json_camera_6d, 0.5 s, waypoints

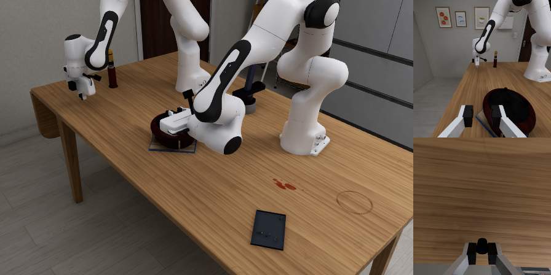R -591 -199 1808, -3 86 51, 73 37 -58, 15. L -105 -90 1326, -66 -41 63, 75 -33 57, 24. Camera 859, 3 -85 -53
{"right": {"position": [-0.591, -0.199, 1.808], "rotation": [0.688, -0.357, 0.632, 0.726, 0.370, -0.580], "gripper": 0.015}, "left": {"position": [-0.105, -0.090, 1.326], "rotation": [0.023, -0.850, -0.526, 0.753, -0.331, 0.569], "gripper": 0.024}}

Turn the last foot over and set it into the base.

{"right": {"position": [-0.516, -0.213, 1.724], "rotation": [0.909, -0.301, 0.289, 0.345, 0.154, -0.926], "gripper": 0.011}, "left": {"position": [-0.176, -0.136, 1.393], "rotation": [0.023, -0.850, -0.526, 0.752, -0.332, 0.570], "gripper": 0.034}}
